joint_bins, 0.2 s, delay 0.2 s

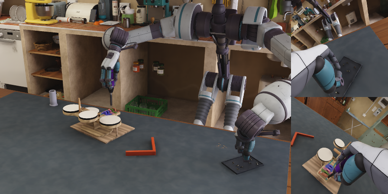R joints 43 71 -7 128 55 -79 40, 619 -405 971, 1 -1 -100, 100 -4 1, 25, tips 22 35 153, 34 81 154, 9 81 155. L joints 108 39 -98 65 116 -100 -130, 731 305 789, -4 2 -100, 91 41 -3, 0, tips 24 -45 133, 27 -72 136, 9 -54 93. Torso joints 416. Base. Camera 2017 472 1547, -84 -41 -37, -44 90 0

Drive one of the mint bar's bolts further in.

142 116 116 130 108 96 160 22 128 128 128 128 128 128 128 128 128 128 128 128 128 128 128 128 0 128 128 128 128 128 128 128 128 128 128 128 128 128
